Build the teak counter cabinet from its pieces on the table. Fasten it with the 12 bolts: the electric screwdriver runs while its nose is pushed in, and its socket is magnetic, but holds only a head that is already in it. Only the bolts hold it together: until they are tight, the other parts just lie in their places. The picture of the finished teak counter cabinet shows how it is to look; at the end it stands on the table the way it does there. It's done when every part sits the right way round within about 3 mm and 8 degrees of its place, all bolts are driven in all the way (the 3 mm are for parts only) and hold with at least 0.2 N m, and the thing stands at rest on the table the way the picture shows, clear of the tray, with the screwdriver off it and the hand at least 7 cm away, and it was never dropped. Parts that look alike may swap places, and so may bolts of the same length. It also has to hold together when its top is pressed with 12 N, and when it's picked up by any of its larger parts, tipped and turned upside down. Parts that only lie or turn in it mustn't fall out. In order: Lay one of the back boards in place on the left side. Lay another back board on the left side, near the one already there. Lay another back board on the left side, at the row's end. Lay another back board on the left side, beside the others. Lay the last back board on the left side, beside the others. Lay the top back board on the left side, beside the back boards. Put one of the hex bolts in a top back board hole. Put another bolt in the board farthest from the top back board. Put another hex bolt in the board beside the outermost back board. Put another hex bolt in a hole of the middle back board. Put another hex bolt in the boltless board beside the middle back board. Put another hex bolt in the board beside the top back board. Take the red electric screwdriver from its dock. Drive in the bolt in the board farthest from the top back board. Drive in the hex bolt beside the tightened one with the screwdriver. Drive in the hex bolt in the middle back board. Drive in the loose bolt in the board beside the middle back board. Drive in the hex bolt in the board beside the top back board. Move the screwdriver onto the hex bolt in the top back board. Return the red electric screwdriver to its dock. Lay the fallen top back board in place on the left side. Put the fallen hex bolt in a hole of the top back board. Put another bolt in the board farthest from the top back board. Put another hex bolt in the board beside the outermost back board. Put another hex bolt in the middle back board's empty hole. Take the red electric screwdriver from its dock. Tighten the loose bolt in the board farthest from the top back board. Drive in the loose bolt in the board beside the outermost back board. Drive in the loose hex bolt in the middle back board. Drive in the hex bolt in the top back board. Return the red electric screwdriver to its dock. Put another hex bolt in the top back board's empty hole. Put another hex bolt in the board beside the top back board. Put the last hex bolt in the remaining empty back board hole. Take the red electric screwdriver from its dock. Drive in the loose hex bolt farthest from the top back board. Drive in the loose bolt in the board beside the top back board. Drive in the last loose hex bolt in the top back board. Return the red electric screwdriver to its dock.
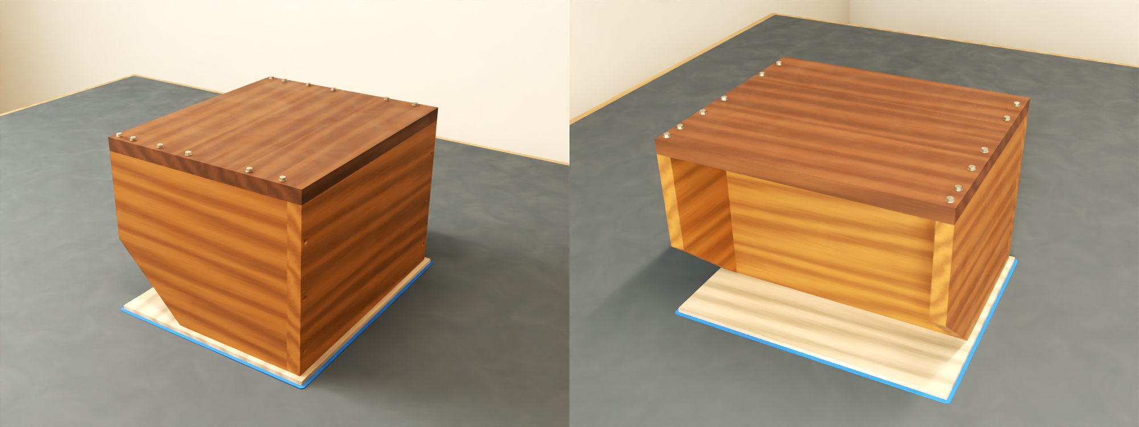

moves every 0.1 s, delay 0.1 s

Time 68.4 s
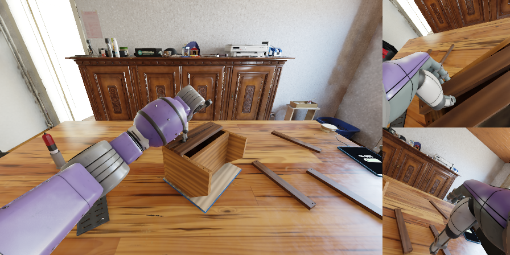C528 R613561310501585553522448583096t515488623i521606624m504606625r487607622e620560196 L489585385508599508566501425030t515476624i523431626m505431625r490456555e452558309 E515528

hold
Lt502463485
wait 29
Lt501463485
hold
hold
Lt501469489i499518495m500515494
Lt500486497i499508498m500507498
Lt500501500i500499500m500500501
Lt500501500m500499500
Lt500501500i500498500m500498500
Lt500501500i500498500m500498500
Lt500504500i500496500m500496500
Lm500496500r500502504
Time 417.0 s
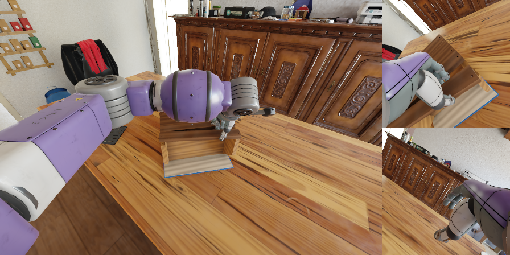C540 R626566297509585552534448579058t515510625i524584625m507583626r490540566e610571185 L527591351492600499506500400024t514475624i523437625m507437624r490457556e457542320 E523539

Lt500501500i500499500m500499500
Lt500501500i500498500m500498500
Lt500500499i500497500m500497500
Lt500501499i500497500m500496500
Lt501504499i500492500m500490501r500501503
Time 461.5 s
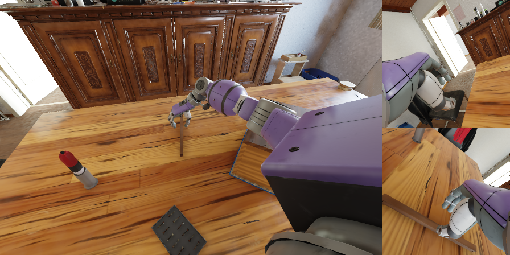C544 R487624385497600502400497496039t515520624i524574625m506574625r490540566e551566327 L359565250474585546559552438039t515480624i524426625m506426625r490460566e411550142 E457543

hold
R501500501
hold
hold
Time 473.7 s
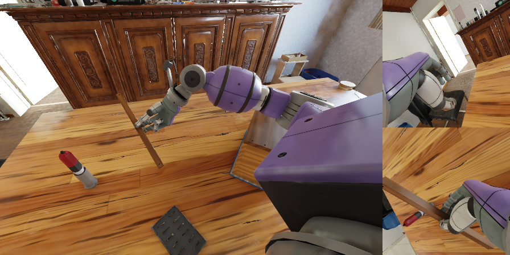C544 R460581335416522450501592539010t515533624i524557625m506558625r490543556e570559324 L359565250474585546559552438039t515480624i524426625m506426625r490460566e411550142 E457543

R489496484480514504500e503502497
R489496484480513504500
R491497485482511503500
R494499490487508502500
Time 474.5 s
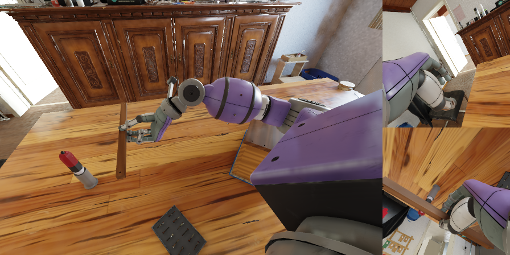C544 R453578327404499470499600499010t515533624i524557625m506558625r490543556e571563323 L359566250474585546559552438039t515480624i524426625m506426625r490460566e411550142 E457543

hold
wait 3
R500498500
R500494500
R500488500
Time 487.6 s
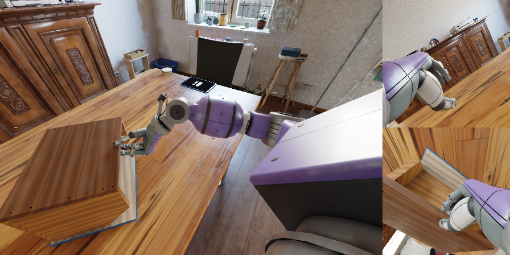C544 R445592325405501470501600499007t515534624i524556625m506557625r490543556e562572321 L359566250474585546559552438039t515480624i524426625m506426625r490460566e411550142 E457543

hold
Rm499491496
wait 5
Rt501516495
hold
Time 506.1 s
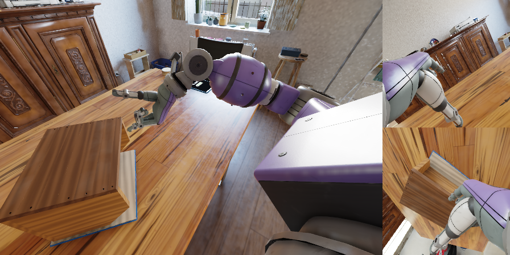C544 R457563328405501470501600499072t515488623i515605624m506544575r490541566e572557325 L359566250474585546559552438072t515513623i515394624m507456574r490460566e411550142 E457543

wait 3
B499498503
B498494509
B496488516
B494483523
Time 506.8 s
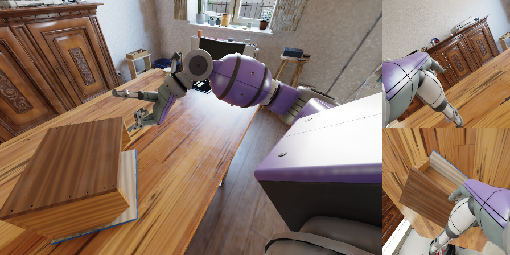C543 R457563328405501470502600499072t515488623i515605624m506544575r490541566e572557324 L359566250474585546559552438072t515513623i515394624m507456574r490460566e410550143 E457543

B493478529
B492474535
B490470540
R501500501 B489468544
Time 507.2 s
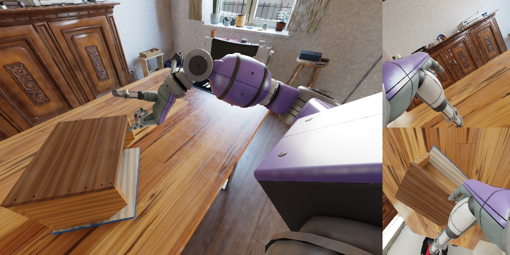C543 R457563328405501470502600499072t515488623i515605624m506544575r490541566e572557323 L359566250474585546559552438072t515513623i515394624m507456574r490460566e408550144 E457543

B489466546
B489464549
B489464549
B488464549
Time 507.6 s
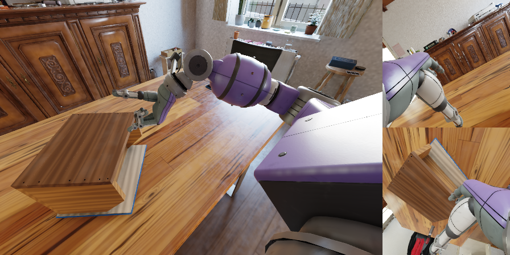C543 R457563328405501470501600499072t515488623i515605624m506544575r490541566e572557323 L359566250474585546559552438072t515513623i515394624m507456574r490460566e407550144 E457543

B488464549
B489466546
B490468544
B491471539
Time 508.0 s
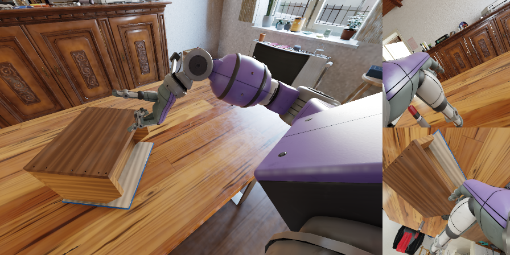C543 R457563328405501470501600499072t515488623i515605624m506544575r490541566e572557323 L359566250474585546559552438072t515513623i515394624m507456574r490460566e407550144 E457543

B492475533
B493480528
B495485522
B497490515
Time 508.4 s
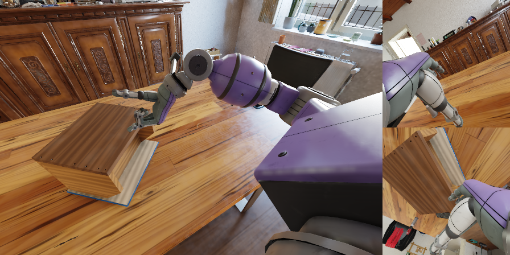C544 R457563328405501470501600499072t515488623i515605624m506544575r490541566e571557324 L359566250474585546559552438072t515513623i515394624m507456574r490460566e409550143 E457543

B498495507
hold
hold
hold
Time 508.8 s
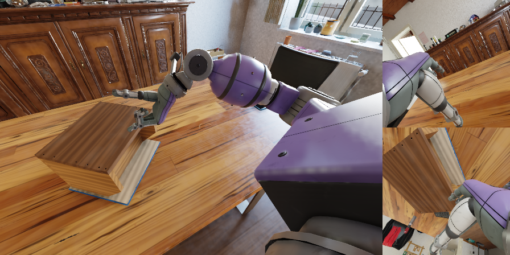C544 R457563328405501470501600499072t515488623i515605624m506544575r490541566e572557325 L359566250474585546559552438072t515513623i515394624m507456574r490460566e411550142 E457543

hold
hold
hold
hold
hold
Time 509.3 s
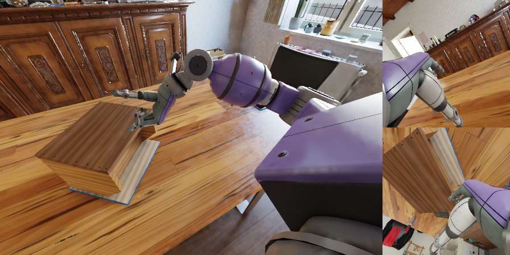C544 R457563328405501470501600499072t515488623i515605624m506544575r490541566e572557325 L359566250474585546559552438072t515513623i515394624m507456574r490460566e410550142 E457543

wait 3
E505499
E525498
E556496
E590494
E617492
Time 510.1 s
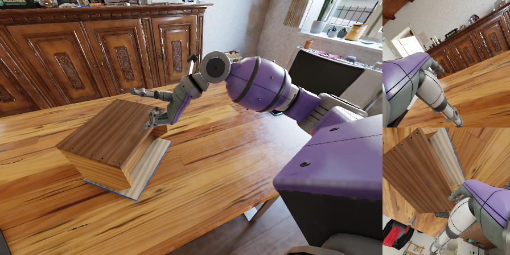C543 R471563333401501483501600499072t515488623i515605624m506544575r490541566e584557314 L363566269480585549550552431072t515513623i515394624m507456574r490460566e400550155 E464542

E630491
E625492
E607493
E575495
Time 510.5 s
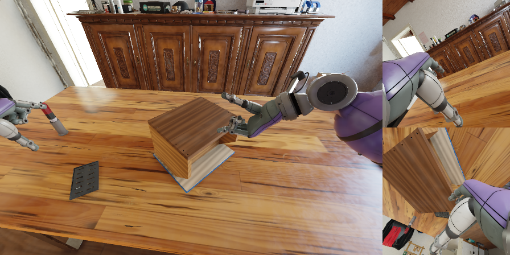C541 R530564333407501536501600499072t515488623i515605624m506544575r490541566e616558258 L404567333508585552507552415072t515513623i515394624m507456574r490460566e377551217 E495540

hold
hold
hold
hold
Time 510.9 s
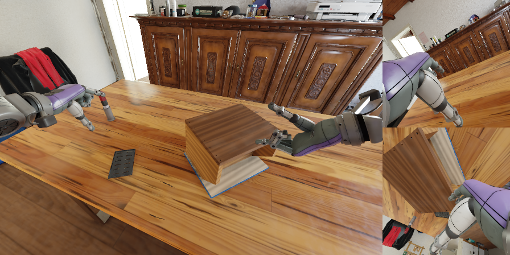C540 R549564326416501554500600499072t515488623i515605624m506544575r490541566e620558235 L426567350518585550491552415072t515513623i515394624m507456574r490460566e377551242 E507539

hold
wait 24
L500504501500499500500t501495502i500505502
L499511503499497499500t501489502i500511502
L497522507498494498500t500489501i500511501
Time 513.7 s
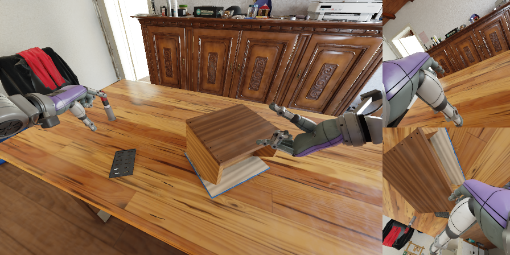C540 R550564325416501554500600499072t515488623i515605624m506544575r490541566e620558235 L426568350518585550492551415068t515510624i515397625m507456574r490460566e377552242 E507539

L496536511496491496500t500488500i500512497
L496545514495490495500i500510491
L497548515494490496500i500512484
L497547515494491497500t500499497i501511485
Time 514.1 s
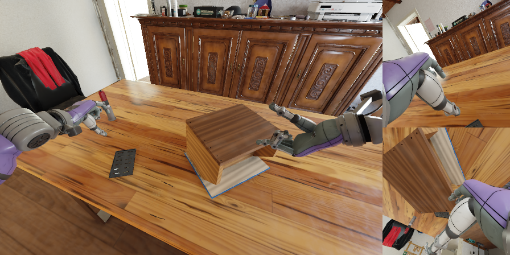C540 R550564325416501554501600498072t515488623i515605624m506544575r490541566e620558235 L425585355517587546506546411045t515496625i515415620m507456574r490460566e382564245 E507539

L496549515493492497500t500495493i501510491
L495548515492494497500t500489485i501511497
L496545515492496497500t500490484i501511500
L496545515492497498500t501491488i502512500
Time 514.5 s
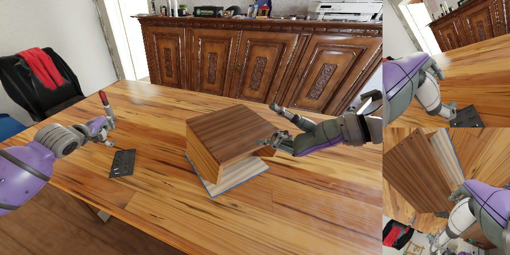C540 R550564325416501554501600498072t515488623i515605624m506544575r490541566e620558235 L423606362517591537517535408029t516487614i517429608m507456574r490460566e390577250 E507539

L495547515491498499500t501491495i501507500
L495547515491499499500t502489499i501505500
L495546515491501500500t501490500i500503500
L496538512492502501500t501491500
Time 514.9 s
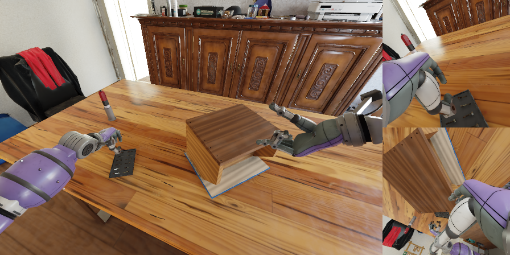C540 R550564325416501554501600498072t515488623i515605624m506544575r490541566e620558235 L421627368519595525520521404013t517475607i518439608m507457574r490460566e398582258 E507539

L497528509495501501500t500492500
L498515505497500500500t500499498i501506498m500500499r500500499
L499505502t500493495i502512494m500500497r500500497
Lt502486492i504517490m500500497
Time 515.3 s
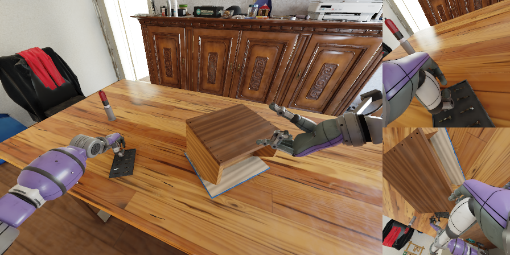C540 R550564325416501554501600499072t515488623i515605624m506544575r490541566e620558235 L420637371519597517518514403003t517468606i519443607m507457573r490460566e404583265 E507539

Li503511493m500500497r500500497
Lt500503504i498490505m499500502r500500502
hold
Lm500500502
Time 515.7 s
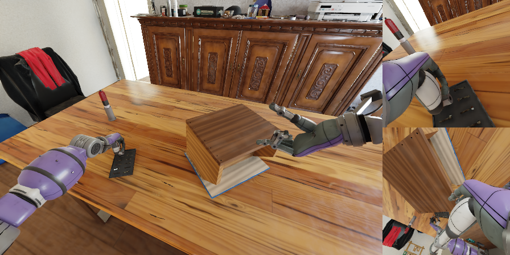C540 R550564325416501554500600499072t515488623i515605624m506544575r490541566e620558235 L420637371519597517518514403000t518462604i519447605m506457572r490460564e404583266 E507539

Lm500500502
hold
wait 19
L500501500500501500500
L502503501500502500500
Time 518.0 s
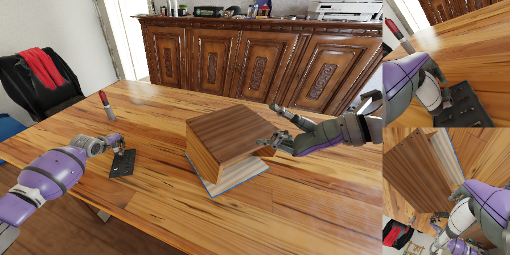C540 R550564325416501554500600499072t515488623i515605624m506544575r490541566e620558235 L420637371519597517518514403002t518466607i518441608m506457574r490460566e404583266 E507539

L505504502500503500500
L510507502500506500500
L512509502500507500500
L510508502500505500500
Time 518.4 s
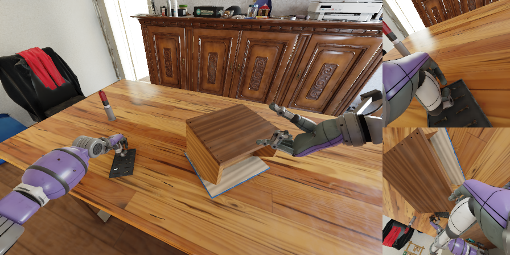C540 R550564325416501554500600499072t515488623i515605624m506544575r490541566e620558235 L423639372520597516511514402002t518466607i518441608m506457574r490460566e405583267 E507539

L505507500500503500500
L502506500
L500507499
L500506500
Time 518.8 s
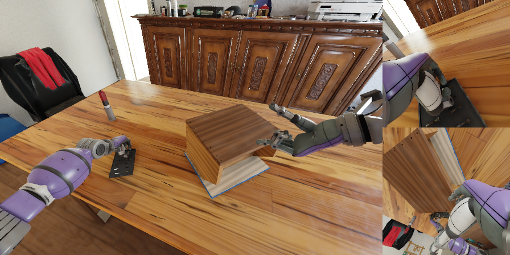C540 R550564325416501554500600499072t515488623i515605624m506544575r490541566e620558235 L426642372520597515507514401001t518465606i518441608m506457574r490460566e407584268 E507539

L500506499
Lt499501501
hold
Lt498502502
hold
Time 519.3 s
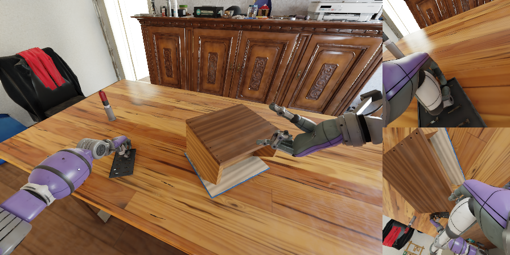C540 R550564325416501554500600499072t515488623i515605624m506544575r490541566e620558235 L425642373520597515507514401000t518463605i518441608m506457574r490460566e407584269 E507539

Lt498503503
Lt498502502i500501500
Lt499497501i501505500
hold
Li500505500
Lt499498501i500505500
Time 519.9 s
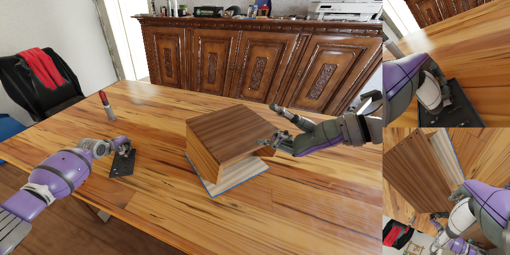C540 R550564325416501554500600499072t515488623i515605624m506544575r490541566e620558235 L425642372520597515507514401000t519460605i519445608m506457574r490460566e407584269 E507539

hold
Lt499502500i500502498
Lt499501499i501503497m500500497r500500498
Lr500500497
